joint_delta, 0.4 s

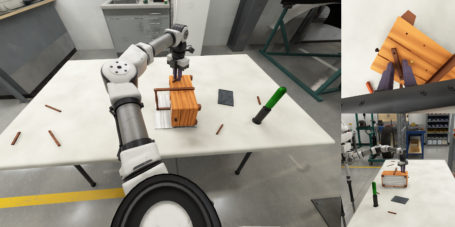R joints -24 106 96 64 74 92 7, 872 -91 165, 0 0 -100, -72 -69 0, 19. Torso joints 555. Base. Head -4 49. Camera 248 -6 583, 65 -5 -76, -8 -100 0

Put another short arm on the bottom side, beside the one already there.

R502516490499490515496500
